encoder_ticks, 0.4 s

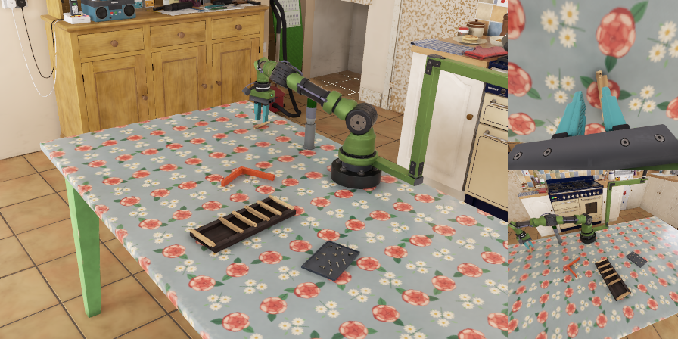R joints 61 69 -65 64 32 94 16, -1 -552 49, 0 1 -100, 31 -95 0, 27. Camera 1245 1129 814, -53 -73 -43, -82 58 2
2744,2836,1306,2778,2407,3120,2228,27

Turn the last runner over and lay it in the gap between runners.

2746,2864,1288,2774,2444,3116,2235,27
